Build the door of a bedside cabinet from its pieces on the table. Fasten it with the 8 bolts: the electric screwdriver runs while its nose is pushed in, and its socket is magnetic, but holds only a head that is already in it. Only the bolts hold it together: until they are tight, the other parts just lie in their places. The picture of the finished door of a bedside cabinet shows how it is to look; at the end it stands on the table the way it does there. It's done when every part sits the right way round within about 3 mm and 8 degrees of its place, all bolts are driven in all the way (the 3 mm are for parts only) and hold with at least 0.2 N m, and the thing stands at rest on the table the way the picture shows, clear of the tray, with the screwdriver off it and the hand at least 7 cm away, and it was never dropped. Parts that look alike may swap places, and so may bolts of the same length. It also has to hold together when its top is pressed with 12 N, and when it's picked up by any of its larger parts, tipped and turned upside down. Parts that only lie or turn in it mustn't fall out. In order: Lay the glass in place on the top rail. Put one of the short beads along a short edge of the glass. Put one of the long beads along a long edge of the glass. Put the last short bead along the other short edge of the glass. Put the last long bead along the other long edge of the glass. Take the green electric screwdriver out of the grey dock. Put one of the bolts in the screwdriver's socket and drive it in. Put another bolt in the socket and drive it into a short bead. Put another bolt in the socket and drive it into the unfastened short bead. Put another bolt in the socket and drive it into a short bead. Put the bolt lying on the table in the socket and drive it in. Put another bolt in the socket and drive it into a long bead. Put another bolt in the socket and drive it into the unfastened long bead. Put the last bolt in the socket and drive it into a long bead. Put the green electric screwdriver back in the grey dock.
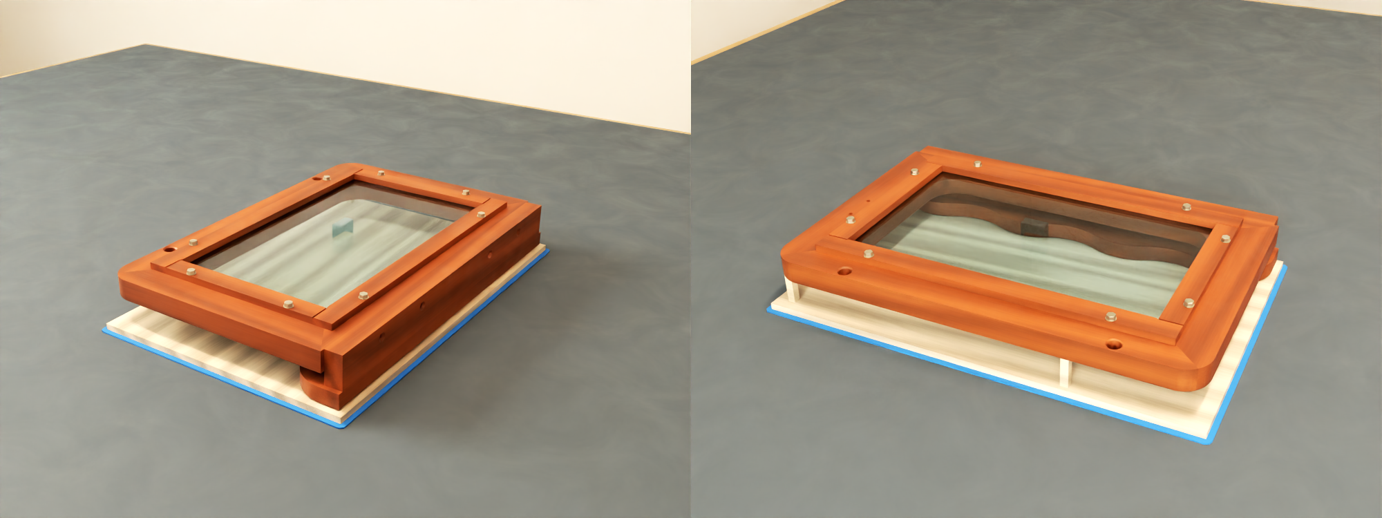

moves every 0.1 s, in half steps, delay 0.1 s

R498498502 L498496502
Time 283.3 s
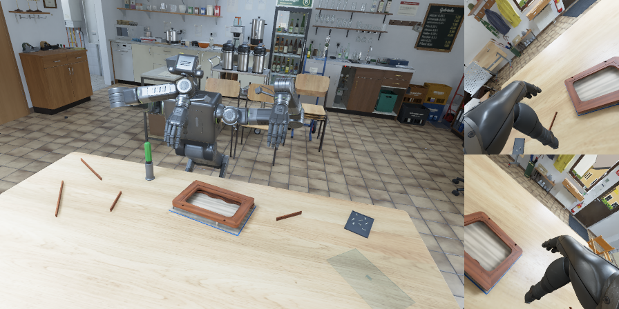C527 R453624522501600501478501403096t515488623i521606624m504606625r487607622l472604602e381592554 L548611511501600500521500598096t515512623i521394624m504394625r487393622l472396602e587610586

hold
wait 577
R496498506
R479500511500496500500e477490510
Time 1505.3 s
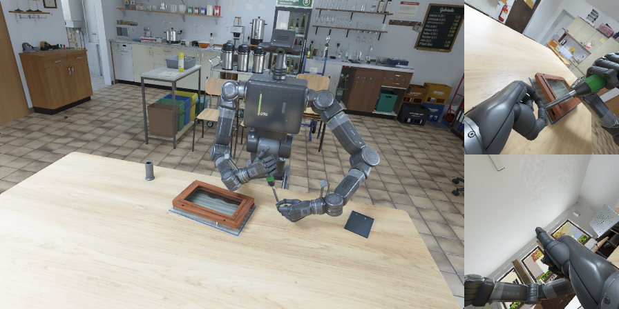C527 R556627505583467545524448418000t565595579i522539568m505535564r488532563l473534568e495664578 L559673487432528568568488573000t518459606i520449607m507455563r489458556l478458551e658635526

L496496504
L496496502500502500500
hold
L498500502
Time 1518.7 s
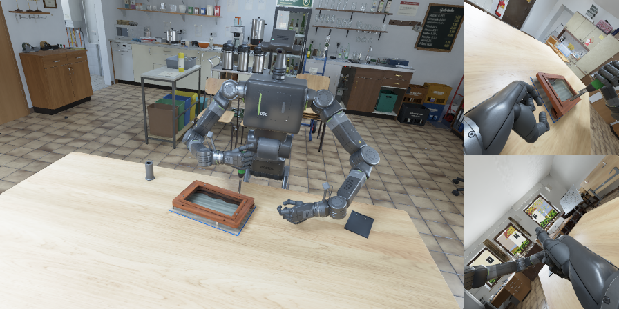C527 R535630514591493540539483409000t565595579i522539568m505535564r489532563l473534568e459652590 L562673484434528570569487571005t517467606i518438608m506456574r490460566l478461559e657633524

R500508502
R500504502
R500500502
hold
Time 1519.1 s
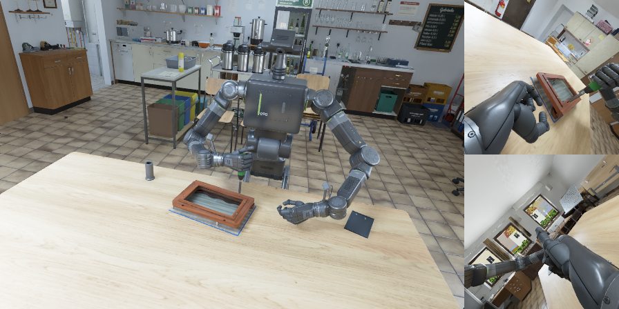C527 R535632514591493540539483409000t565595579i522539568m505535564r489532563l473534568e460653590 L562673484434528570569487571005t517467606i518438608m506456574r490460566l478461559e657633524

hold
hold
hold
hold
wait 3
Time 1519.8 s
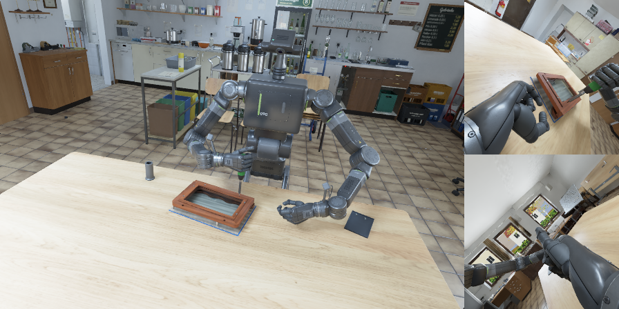C527 R535632514591493540539483409000t565595579i522539568m505535564r489532563l473534568e460653590 L562673484434528570569487571005t517467606i518438608m506456574r490460566l478461559e657633524

hold
hold
hold
hold
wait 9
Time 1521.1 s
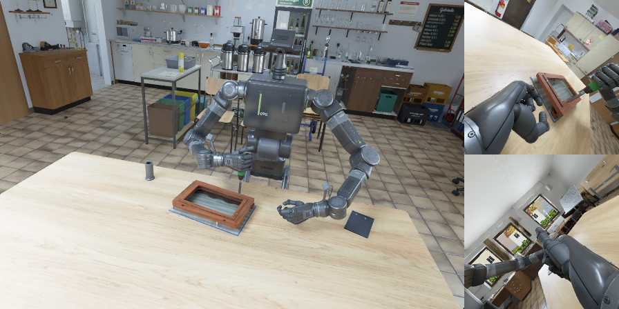C527 R535632514591493540539483409000t565595579i522539568m505535564r489532563l473534568e460653590 L562673484434528570569487571005t517467606i518438608m506456574r490460566l478461559e657633524

hold
hold
hold
hold
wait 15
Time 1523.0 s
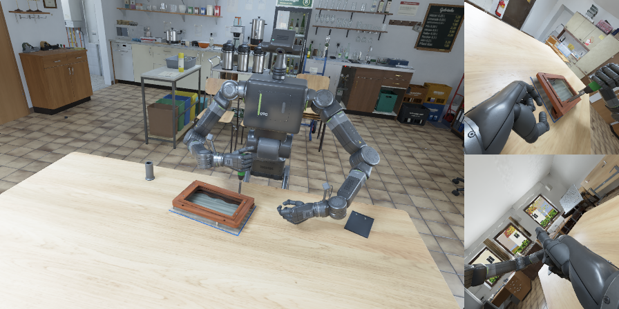C527 R535632514591493540539483409000t565595579i522539568m505535564r489532563l473534568e460653590 L562673484434528570569487571005t517467606i518438608m506456574r490460566l478461559e657633524

hold
hold
hold
hold
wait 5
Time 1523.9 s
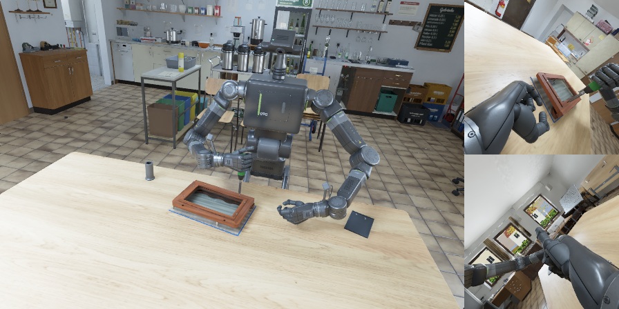C527 R535632514591493540539483409000t565595579i522539568m505535564r489532563l473534568e460653590 L562673484434528570569487571005t517467606i518438608m506456574r490460566l478461559e657633524

hold
hold
hold
hold
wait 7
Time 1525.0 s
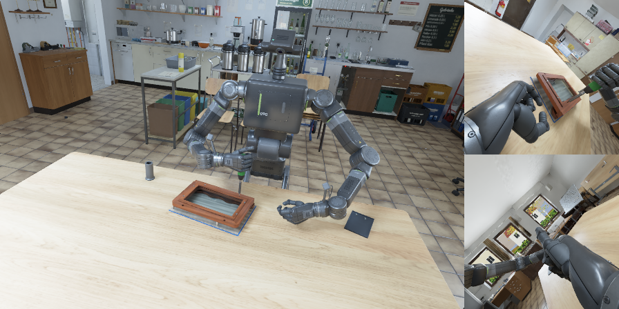C527 R535632514591493540539483409000t565595579i522539568m505535564r489532563l473534568e460653590 L562673484434528570569487571005t517467606i518438608m506456574r490460566l478461559e657633524

hold
hold
hold
hold
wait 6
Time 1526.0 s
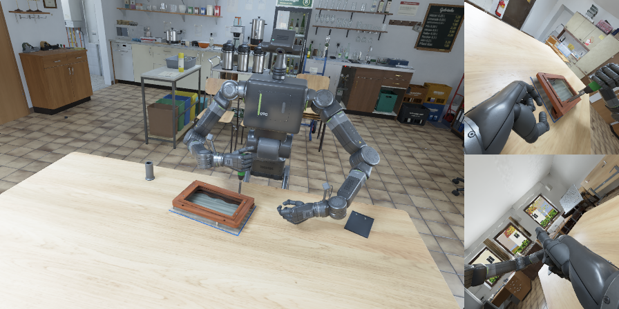C527 R535632514591493540539483409000t565595579i522539568m505535564r489532563l473534568e460653590 L562673484434528570569487571005t517467606i518438608m506456574r490460566l478461559e657633524

hold
hold
hold
hold
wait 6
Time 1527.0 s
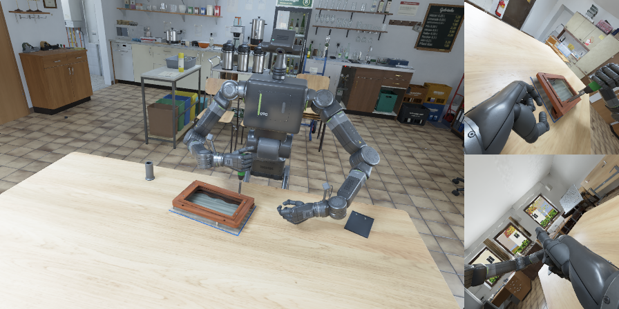C527 R535632514591493540539483409000t565595579i522539568m505535564r489532563l473534568e460653590 L562673484434528570569487571005t517467606i518438608m506456574r490460566l478461559e657633524

hold
hold
hold
hold
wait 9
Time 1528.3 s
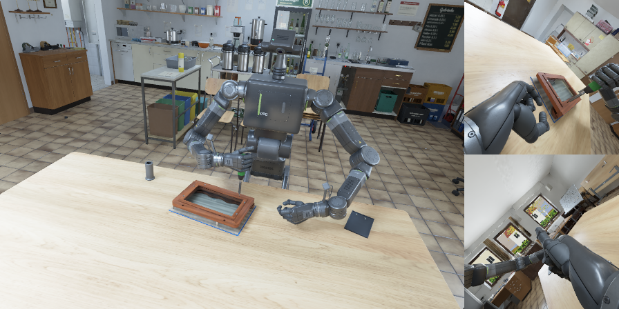C527 R535632514591493540539483409000t565595579i522539568m505535564r489532563l473534568e460653590 L562673484434528570569487571005t517467606i518438608m506456574r490460566l478461559e657633524

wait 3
L502498500
R500500502 L516498503496504496500
R502504504 L536500504491512491500
R504504504 L560500506485518487500
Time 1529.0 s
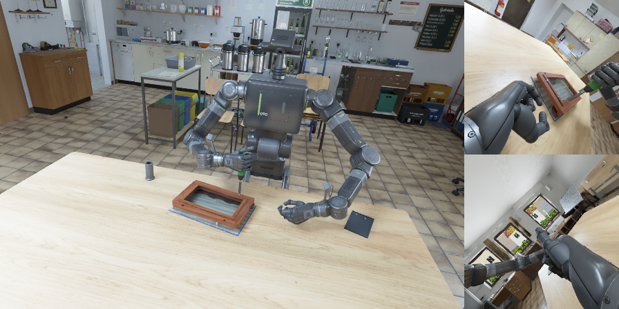C527 R535632514591493540539483409000t565595579i522539568m505535564r489532563l473534568e460653590 L565674484437531571571487569005t517467606i518438608m506456574r490460566l478461559e658632524

R502502504 L578502505479524485500
R500502502 L588504506475526482500
R500504502 L588504504475528484500
R500504502500500500500 L586504506475528484500
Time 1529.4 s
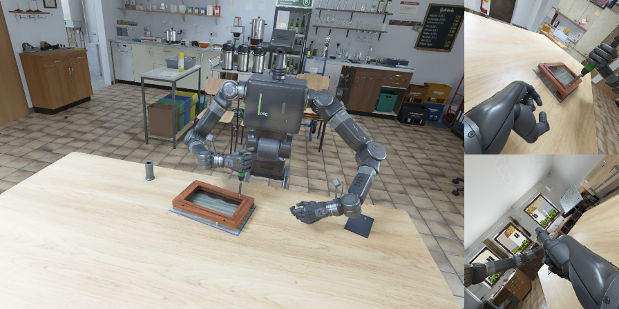C527 R535633514591493540539483409000t565595579i522539568m505535564r489532563l473534568e461653590 L581675485453548574580489559005t517467606i518438608m506456574r490460566l478461559e664626524

R502504502 L586504506475528486500e526466500
R502502502502500500500 L586502508473528486500
R502502502 L588502508473528488500
R498500502500500498500 L588504510471530490500
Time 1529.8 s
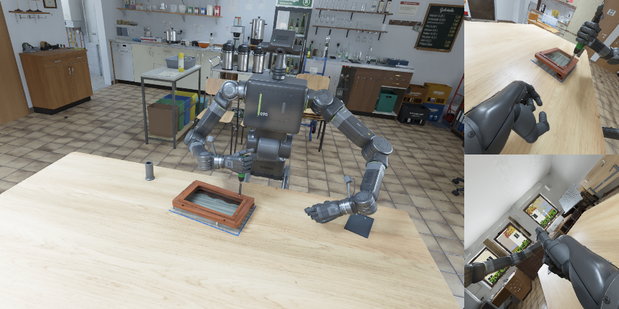C527 R535634514591492540539484409000t565595579i522539568m505535564r489532563l473534568e461654591 L601677486473566570590491543005t517467606i518438608m506456574r490460566l478461559e669620525

R498500500 L588504508470528492500t500501500
L588506510470528492500
R502498500 L588506510472528492500
R504498502 L585506514472528494500
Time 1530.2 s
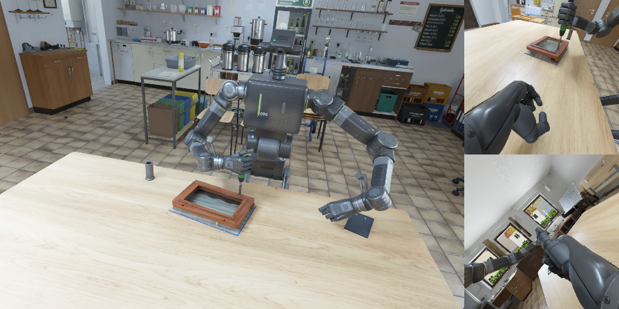C527 R535635514591492540539483409000t565595579i522539568m505535564r489532563l473534568e461654591 L617679487487578561595493529005t517468606i518438608m506456574r490460566l478461559e675616528

R504498506 L585504512470528496500
L585504512470528498500
R498498506 L588504510470528500500
R496496504 L589504512470526500500e530466528
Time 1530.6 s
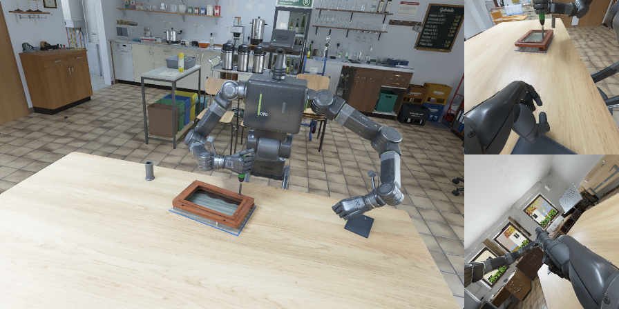C527 R535635514591492540539483409000t565595579i522539568m505535564r489532563l473534568e461654591 L636681489499590543599496510006t517468606i518438608m506456574r490460566l478461559e681611534

R494498502 L593504514470528502500
R496498498 L591506512470528504500
R498498496 L591510512472526504500
R500496498 L580516509476522504500
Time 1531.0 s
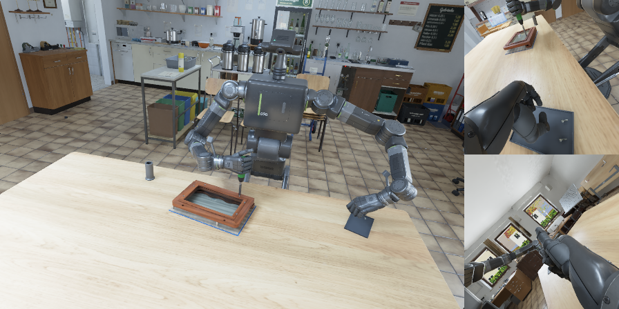C527 R535635514591492540539483409000t565595579i522539568m505535564r489532563l473534568e461654591 L652683490502596527600499495006t517468606i518438608m506456574r490460566l478461559e686605540

R502496502l499501497 L566520509480520505500t500499500i500501499
L542524507488514503500
R500498504 L522526506494508502500
L508520505498502500500
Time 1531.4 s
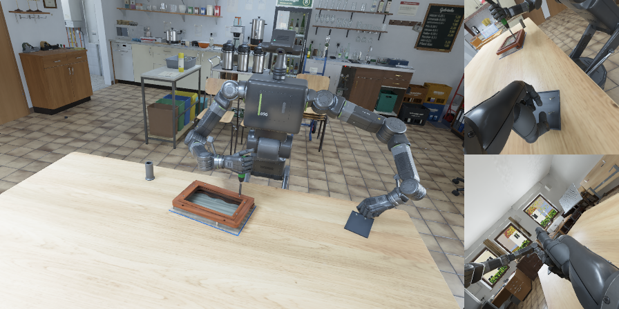C527 R535634514591492540539483409000t565595579i522539568m505535564r489532563l473534568e461654591 L662688491502599517599501486005t517467606i518439608m506456574r490460566l478461559e687605541

L500508502
hold
hold
hold
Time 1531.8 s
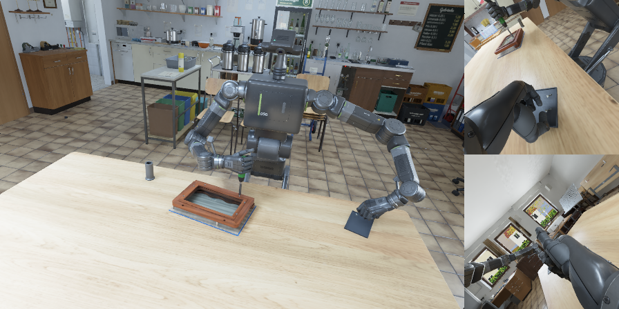C527 R535634514591492540539483409000t565595579i522539568m505535564r489532563l473534568e461654591 L662689491502599517599501486004t517467606i518439608m506456574r490460566l478461559e686605541

hold
hold
hold
hold
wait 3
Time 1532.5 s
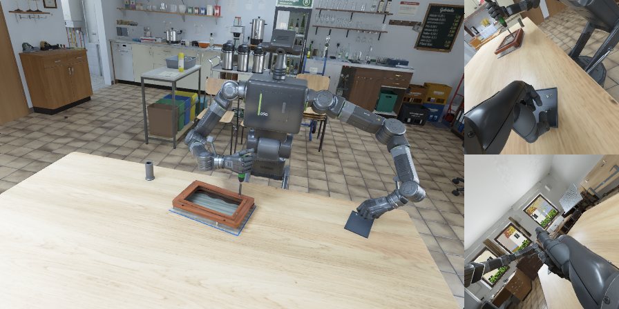C527 R535634514591492540539483409000t565595579i522539568m505535564r489532563l473534568e461654591 L662689491502599517599501486004t517467606i518439608m506456574r490460566l478461559e686605541

hold
hold
hold
hold
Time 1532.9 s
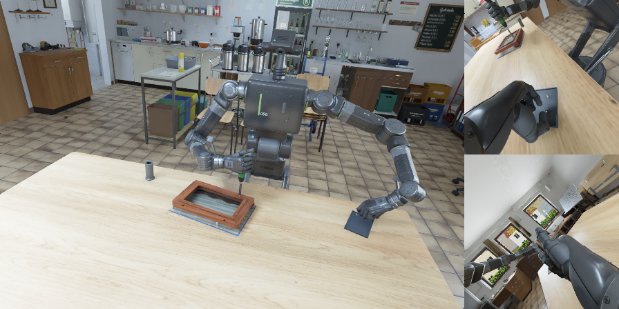C527 R535634514591492540539483409000t565595579i522539568m505535564r489532563l473534568e461654591 L662689491502599517599501486004t517467606i518439608m506456574r490460566l478461559e686605541

hold
hold
hold
hold
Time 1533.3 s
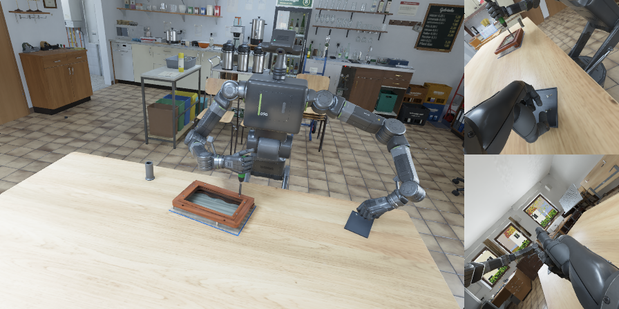C527 R535634514591492540539483409000t565595579i522539568m505534564r489532563l473534568e461654591 L662689491502599517599501486004t517467606i518439608m506456574r490460566l478461559e686605541

hold
hold
hold
hold
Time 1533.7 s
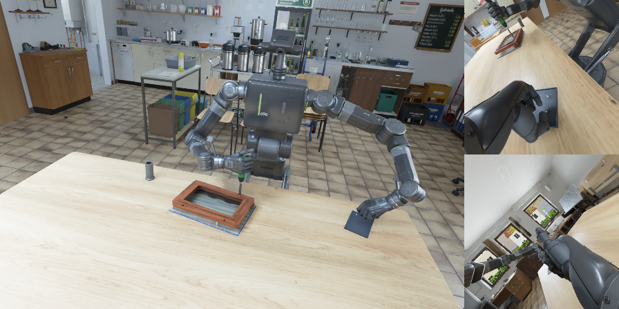C527 R535634514591492540539483409000t565595579i522539568m505534564r489532563l473534568e461654591 L662689491502599517599501486004t517467606i518439608m506456574r490460566l478461559e686605541

hold
hold
hold
hold
hold
